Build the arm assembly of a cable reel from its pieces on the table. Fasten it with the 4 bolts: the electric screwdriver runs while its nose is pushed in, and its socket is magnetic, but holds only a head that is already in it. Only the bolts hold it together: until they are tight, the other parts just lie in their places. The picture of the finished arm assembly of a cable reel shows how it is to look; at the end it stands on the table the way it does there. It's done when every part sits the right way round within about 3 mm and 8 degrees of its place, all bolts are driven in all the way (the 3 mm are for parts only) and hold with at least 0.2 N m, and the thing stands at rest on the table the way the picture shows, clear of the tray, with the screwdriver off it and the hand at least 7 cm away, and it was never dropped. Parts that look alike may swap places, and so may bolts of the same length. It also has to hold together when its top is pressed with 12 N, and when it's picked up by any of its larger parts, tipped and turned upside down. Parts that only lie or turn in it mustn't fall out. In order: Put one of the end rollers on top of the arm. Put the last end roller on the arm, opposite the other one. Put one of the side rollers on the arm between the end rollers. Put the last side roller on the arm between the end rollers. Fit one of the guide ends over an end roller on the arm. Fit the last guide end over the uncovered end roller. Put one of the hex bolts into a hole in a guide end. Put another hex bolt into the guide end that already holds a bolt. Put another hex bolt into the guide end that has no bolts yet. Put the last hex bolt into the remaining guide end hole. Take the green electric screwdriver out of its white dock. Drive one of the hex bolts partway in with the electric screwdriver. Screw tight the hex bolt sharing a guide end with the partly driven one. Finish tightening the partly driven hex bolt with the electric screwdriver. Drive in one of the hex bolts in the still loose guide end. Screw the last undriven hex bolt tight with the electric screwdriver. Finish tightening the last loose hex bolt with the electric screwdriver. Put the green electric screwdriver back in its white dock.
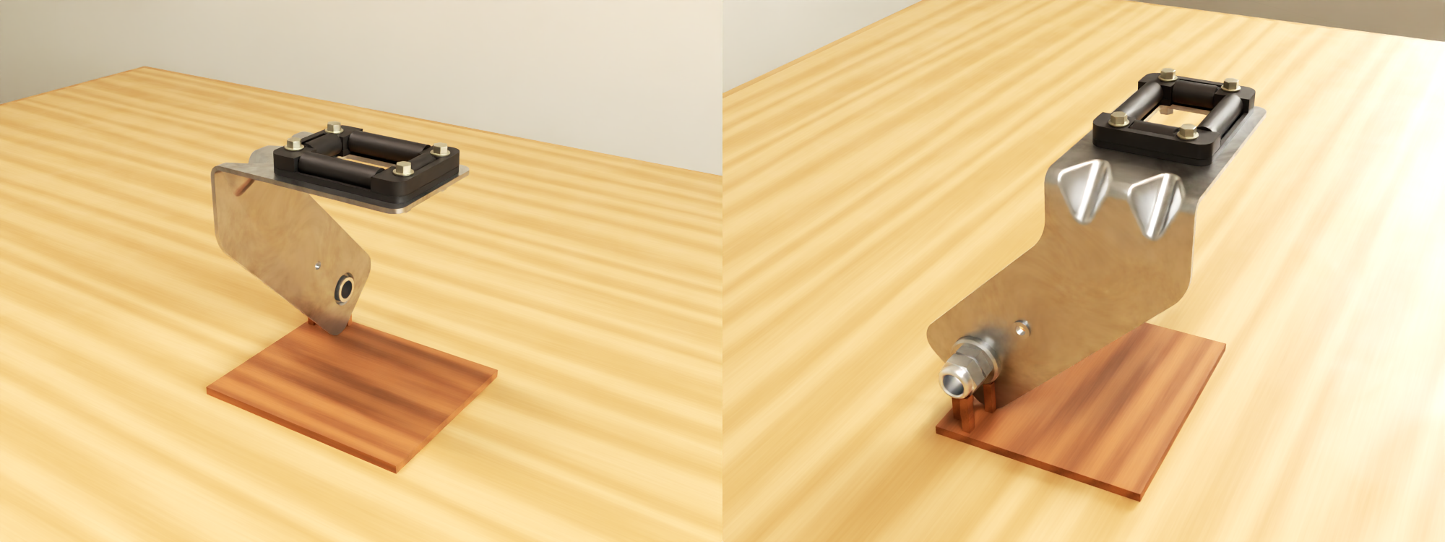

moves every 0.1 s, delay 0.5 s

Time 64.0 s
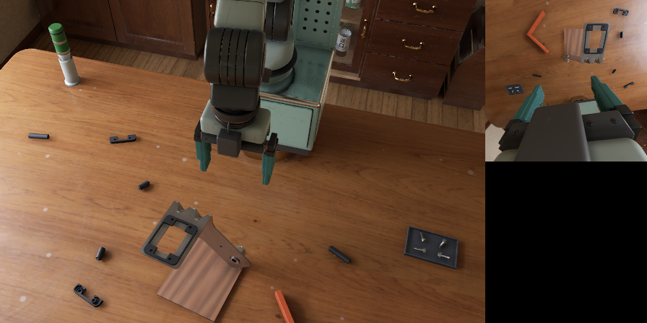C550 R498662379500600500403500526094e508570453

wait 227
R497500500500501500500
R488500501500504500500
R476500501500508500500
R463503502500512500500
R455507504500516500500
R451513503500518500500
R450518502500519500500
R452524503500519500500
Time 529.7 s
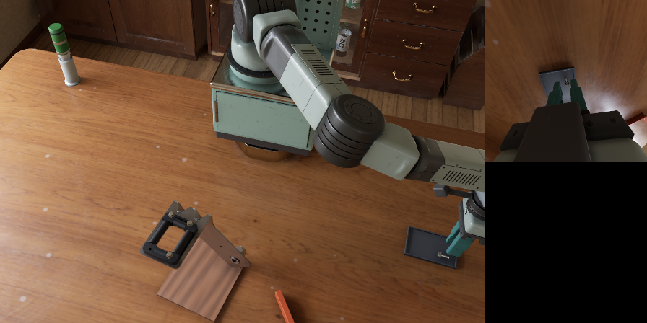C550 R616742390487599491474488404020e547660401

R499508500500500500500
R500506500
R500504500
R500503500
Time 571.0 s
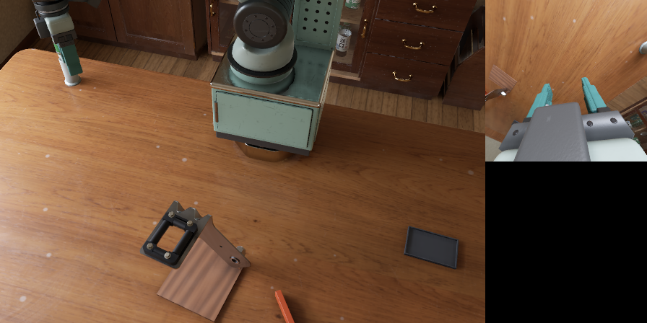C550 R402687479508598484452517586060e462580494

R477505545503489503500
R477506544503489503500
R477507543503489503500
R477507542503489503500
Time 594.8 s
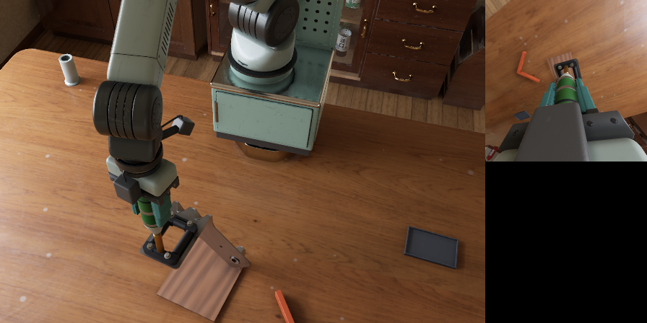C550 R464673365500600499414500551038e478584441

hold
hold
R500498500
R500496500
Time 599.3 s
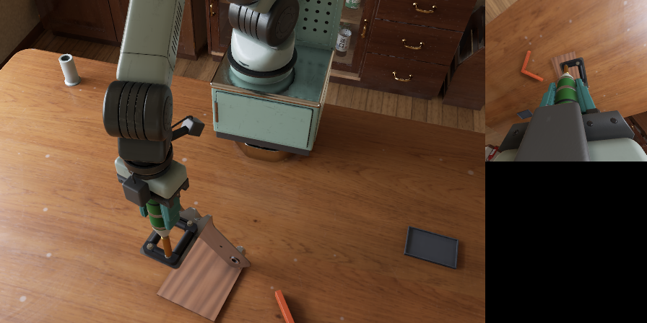C550 R468670362500600499414500551038e480584439

hold
R501502501
R501503501
R501504501
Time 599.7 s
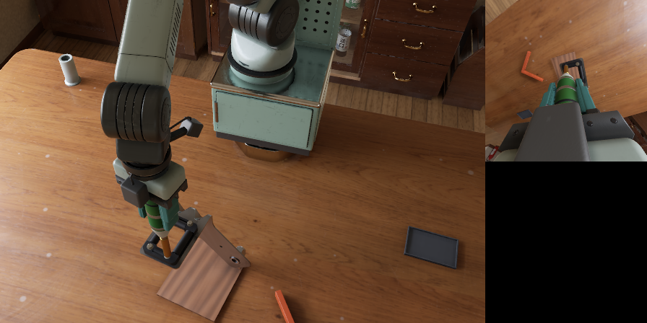C550 R467670362500600499414500551038e479585439

hold
hold
hold
hold
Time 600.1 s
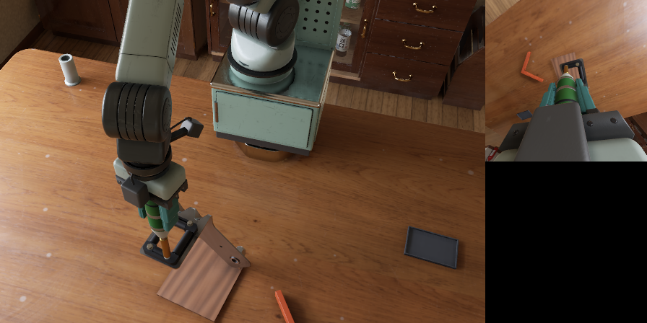C550 R467671362499600498414500551038e480584439

R501503501
hold
R501502501
R501501501
hold
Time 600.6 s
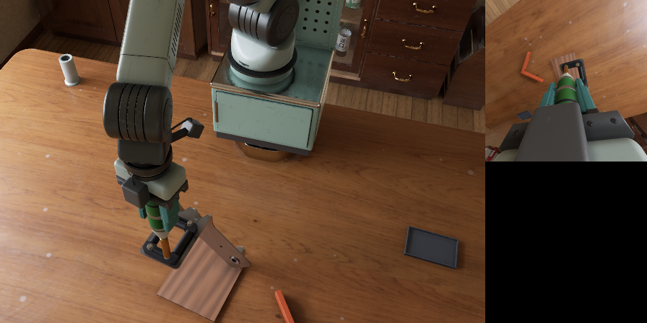C550 R468671362499600498414500551038e480584439

hold
hold
hold
hold
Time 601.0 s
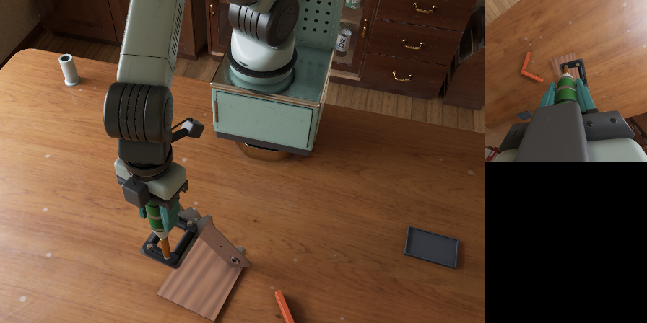C550 R468671362499600498414500551038e480584439

hold
R501501501
R501500501
R501499502
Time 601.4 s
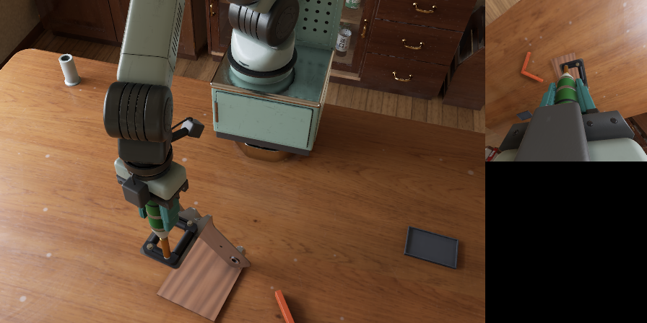C550 R468671362499600498414500551038e480584439

R501498501
R501498501
hold
R499498499
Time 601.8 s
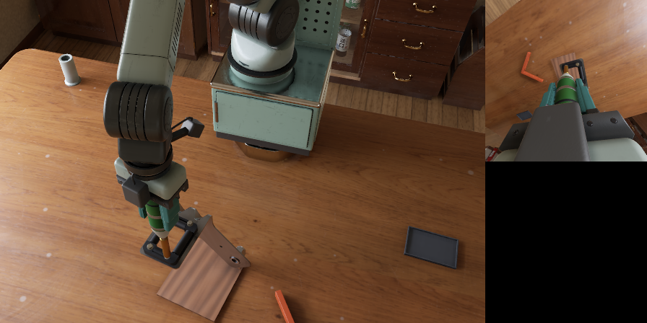C550 R468670362499600498414500551038e480584439

R498498499
R498500499
R499501499
R500501500
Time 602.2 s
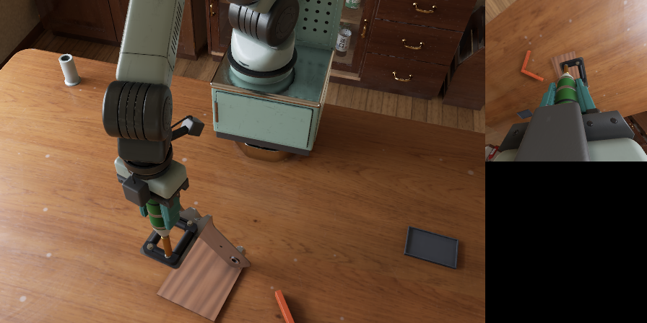C550 R468670363500600499414500551038e480584439

R501502501
R500503501
R500504501
R501504501
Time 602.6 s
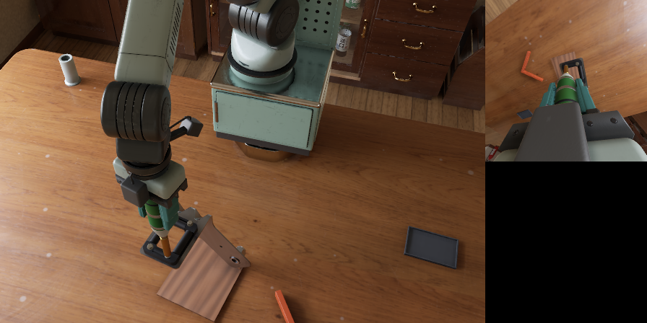C550 R467670362500600499414500551038e480584439

hold
hold
hold
hold
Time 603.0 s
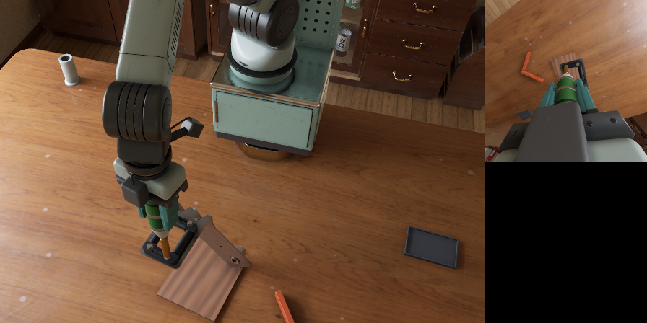C550 R467671362499600498414500551038e480584439

hold
R501502502
R501501502
hold
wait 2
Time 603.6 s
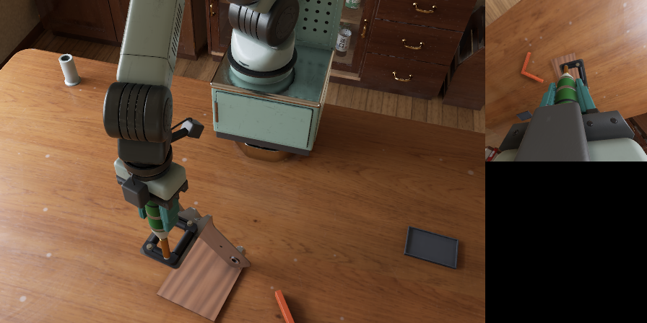C550 R467671362499600498414500551038e480584439

hold
hold
hold
hold
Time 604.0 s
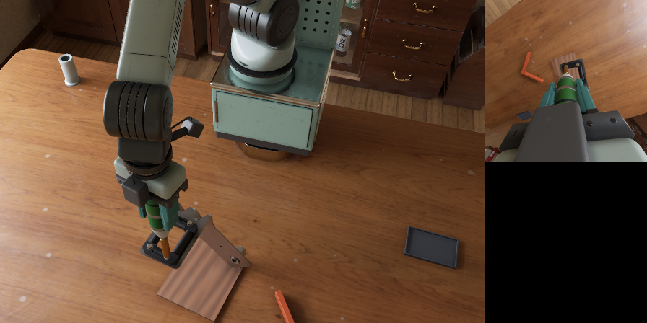C550 R467671362499600498414500551038e480584439

hold
hold
hold
R501500502
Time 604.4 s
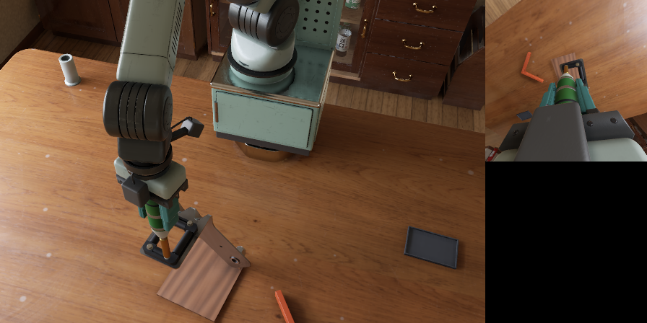C550 R467671362499600498414500551038e480584439

R501498502
R501497501
R500495500
R500492500
R500490500
R495491503
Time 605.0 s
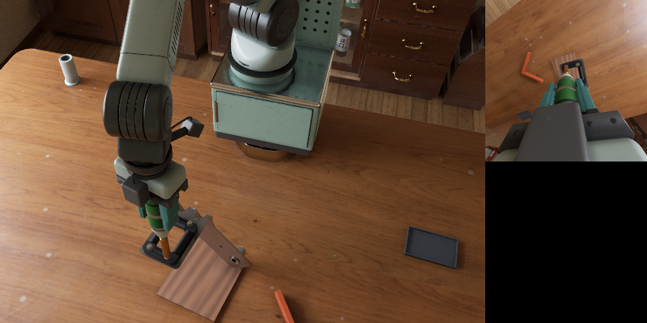C550 R468670362499600498414500551038e480584439

R490492507
R490497508
R493503505
R497504502
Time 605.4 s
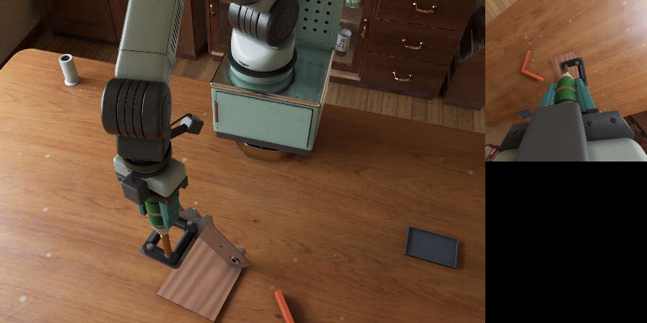C550 R468668363500600499414500551038e480583440

hold
R500499500
hold
hold
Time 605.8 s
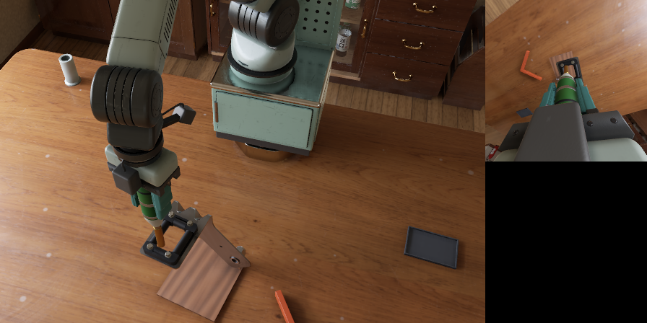C550 R465666365500600499414500551038e480582442

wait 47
R502499498
R506500495
R508502493
R508502494
R506502496
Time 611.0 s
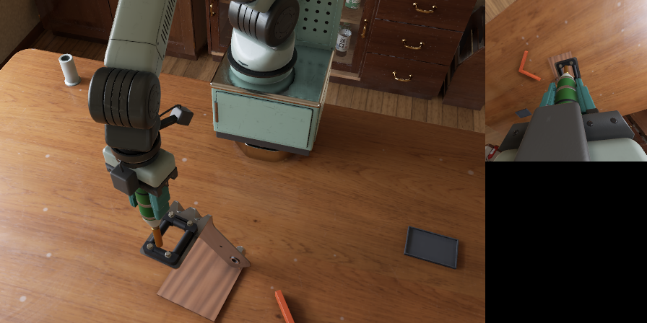C550 R464668365500600499414500551038e479583442

R504503498
R502503499
R501502500
R500502500
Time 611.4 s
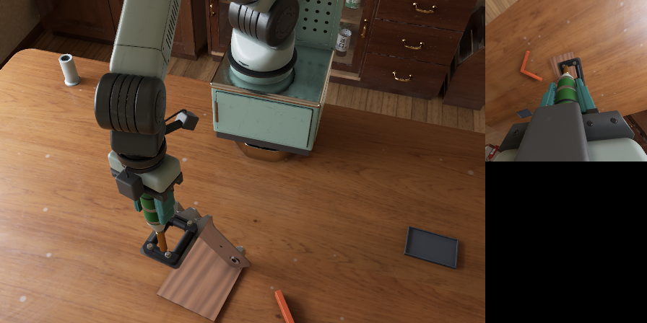C550 R466668363500600499414500551038e480583440

R500501500
R500501500
R501502500
R501503500
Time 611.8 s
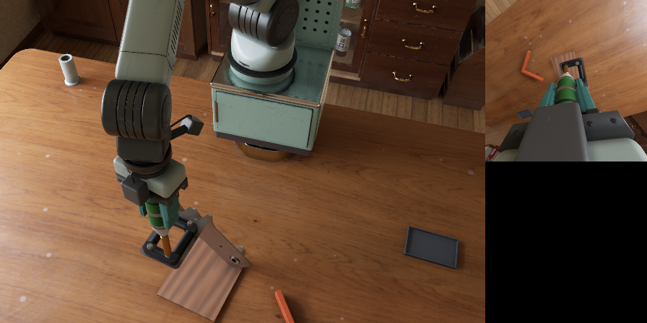C550 R468670362500600499414500551038e480584439

R500504500
R500504501
hold
hold
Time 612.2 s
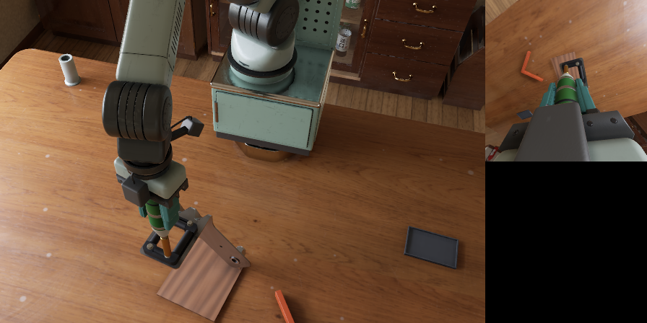C550 R468670362499600499414500551038e480584439

hold
R500500500
hold
hold
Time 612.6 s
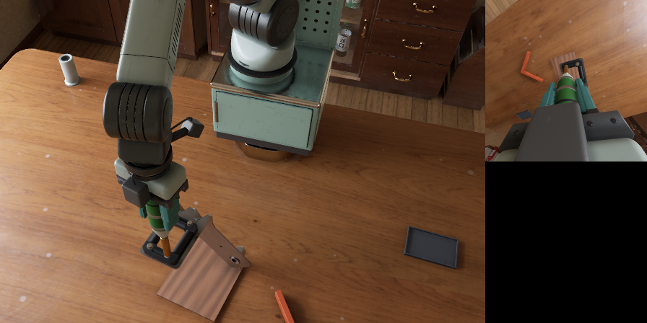C550 R468671362499600499414500551038e480584439

R500500501
hold
hold
hold
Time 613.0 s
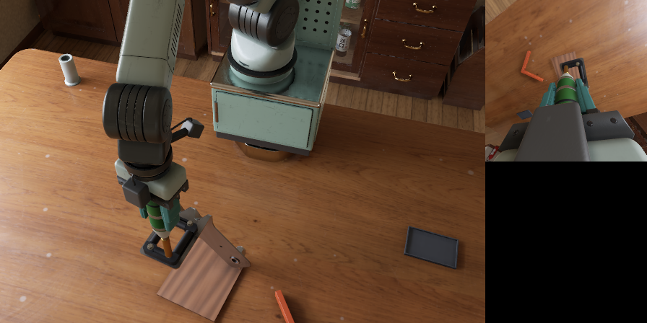C550 R468671362500600499414501551038e480584439

hold
hold
hold
hold
